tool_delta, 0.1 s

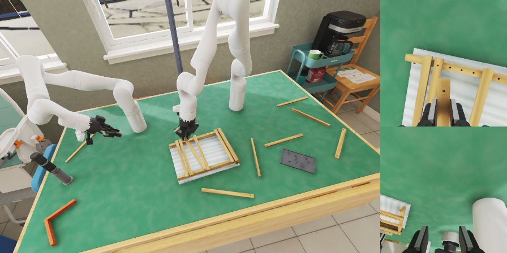R -449 637 601, 56 78 28, -62 16 77, 39. L -87 676 577, -16 99 -2, 87 15 47, 15. Camera 795, -7 72 69, 100 10 0

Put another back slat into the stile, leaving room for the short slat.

R524543484495512491500 L509496519486500516485
